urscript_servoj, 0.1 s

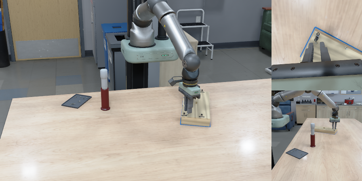R joints 2 64 17 68 -20 51 96, 686 78 70, -1 0 -100, -98 -21 1, 16. Torso joints 570. Base. Camera 2040 -420 771, -90 17 -39, 19 98 0
servoj([0.0402, 1.1183, 0.2962, 1.1877, -0.3444, 0.8912, 1.6777])
rq_move(217)
set_torso([0.570])
set_base([0.000, 0.000, 0.0000])

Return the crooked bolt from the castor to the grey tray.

servoj([0.0453, 1.1206, 0.3078, 1.1898, -0.3591, 0.8909, 1.6194])
